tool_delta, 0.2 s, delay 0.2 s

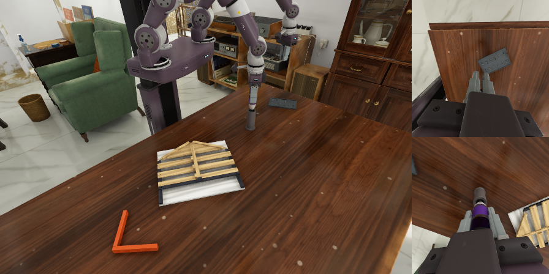R 186 492 880, 0 100 0, -11 0 -99, 35. L 395 426 1178, 0 100 2, 52 2 -85, 9. Base. Camera 1423, -3 63 78, 100 5 0

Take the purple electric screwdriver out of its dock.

R502499416501500501465 L487535581504508462501 B500500500
